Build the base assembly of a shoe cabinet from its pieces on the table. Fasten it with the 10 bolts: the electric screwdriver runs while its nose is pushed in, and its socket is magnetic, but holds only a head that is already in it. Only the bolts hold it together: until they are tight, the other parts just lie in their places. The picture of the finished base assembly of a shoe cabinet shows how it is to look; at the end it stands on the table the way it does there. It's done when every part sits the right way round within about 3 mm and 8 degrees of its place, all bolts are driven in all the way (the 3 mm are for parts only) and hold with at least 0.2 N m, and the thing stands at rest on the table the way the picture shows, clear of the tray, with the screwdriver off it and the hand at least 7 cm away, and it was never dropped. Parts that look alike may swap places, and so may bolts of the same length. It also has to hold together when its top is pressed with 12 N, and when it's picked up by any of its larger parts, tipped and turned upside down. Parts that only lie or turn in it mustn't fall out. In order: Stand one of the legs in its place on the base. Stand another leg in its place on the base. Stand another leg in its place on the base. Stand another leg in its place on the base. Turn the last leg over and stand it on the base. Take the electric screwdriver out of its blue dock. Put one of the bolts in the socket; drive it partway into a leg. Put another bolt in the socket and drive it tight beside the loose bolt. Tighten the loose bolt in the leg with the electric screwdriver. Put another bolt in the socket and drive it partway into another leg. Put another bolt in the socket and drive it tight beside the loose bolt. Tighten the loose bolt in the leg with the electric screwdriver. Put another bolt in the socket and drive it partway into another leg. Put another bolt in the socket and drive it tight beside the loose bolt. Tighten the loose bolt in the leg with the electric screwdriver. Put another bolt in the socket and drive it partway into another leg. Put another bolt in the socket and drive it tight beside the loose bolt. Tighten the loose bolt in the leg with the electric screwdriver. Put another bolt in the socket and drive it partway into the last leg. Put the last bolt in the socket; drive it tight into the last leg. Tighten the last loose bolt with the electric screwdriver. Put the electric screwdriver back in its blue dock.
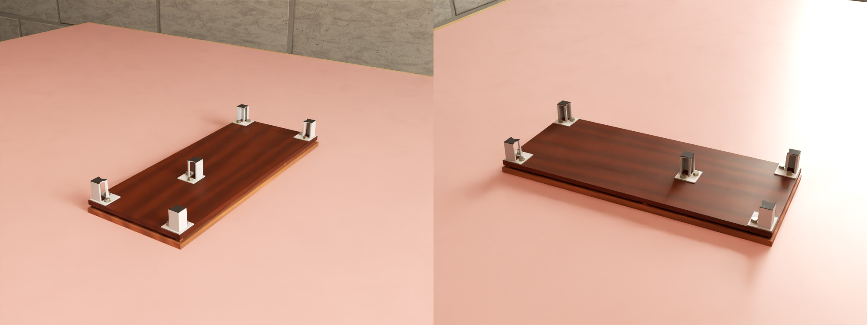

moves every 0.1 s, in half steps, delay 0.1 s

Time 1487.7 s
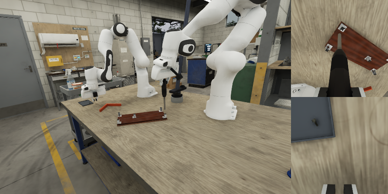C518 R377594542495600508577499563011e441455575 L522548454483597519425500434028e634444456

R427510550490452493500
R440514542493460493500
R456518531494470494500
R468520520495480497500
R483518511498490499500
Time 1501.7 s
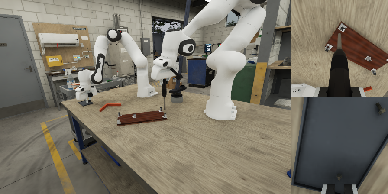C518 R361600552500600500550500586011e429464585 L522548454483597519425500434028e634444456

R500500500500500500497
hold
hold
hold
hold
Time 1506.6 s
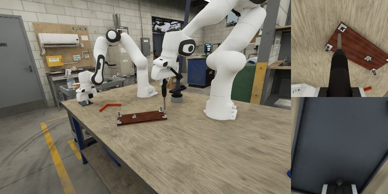C518 R361603552500600500546500589010e428465586 L522548454483597519425500434028e634444456

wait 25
R500502500
hold
hold
hold
hold
hold
hold
hold
hold
hold
hold
hold
hold
hold
R500500500500500500495
hold
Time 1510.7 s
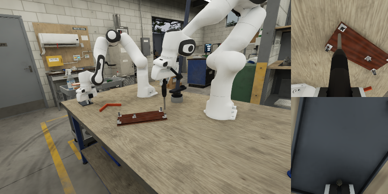C518 R361603552500600500546500589005e427466586 L522548454483597519425500434028e634444456

hold
hold
hold
hold
hold
hold
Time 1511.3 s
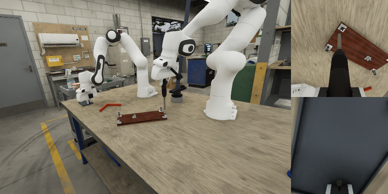C518 R361603552500600500546500589001e427466586 L522548454483597519425500434028e634444456

hold
hold
hold
hold
hold
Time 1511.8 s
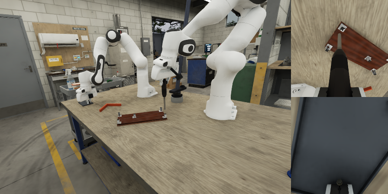C518 R361603552500600500546500589002e427466586 L522548454483597519425500434028e634444456

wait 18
R500494500
R500486500
R503476495501506503500
R512470489502512504500
R522466481506520506500
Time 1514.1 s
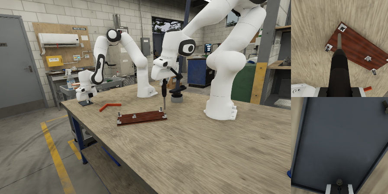C518 R362601551499600500548500588002e429464586 L522548454483597519425500434028e634444456

R534468477508530510500
R547474468511542512500
R558484462515552514500
R564490456517556514500 L500498500
R565490451520558513500
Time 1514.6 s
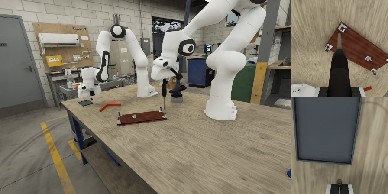C518 R372594544491599509574500568002e440456575 L522548454483597519425500434028e634444456

R565490451522558510500
R564490453523558508500 L500498500
R565492454524558506500
R567492453524558504500
R569492452524558499500
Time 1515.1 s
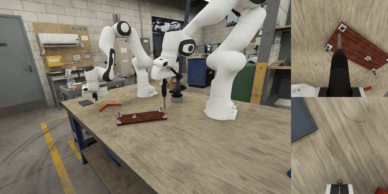C518 R390591531494594534599501514002e451453561 L522548454483597519425500434028e634444456

R570492450524560496500
R572492451523560494500
R574492452524558492500
R574492452522558488500
R572490451520560487500
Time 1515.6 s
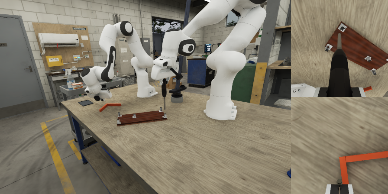C518 R407589520517586548594501466002e452455554 L522548454483597519425500434028e634444456

R570490450520560484500
R571492449517560480500
R571492449516560479500 L493496503500502500500
R570492447511562479500 L482490505
R570492447510562478500 L467482510500504500500
